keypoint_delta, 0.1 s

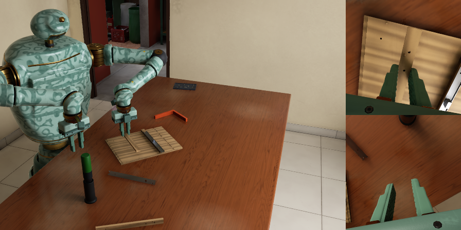R -372 766 1236, 0 100 0, -69 0 -72, 28. L -223 878 1546, 0 100 0, 89 0 45, 18. Base. Camera 937, 0 45 89, 100 -1 0

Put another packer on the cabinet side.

R500500500 L505512503484501492517501508 B500500500
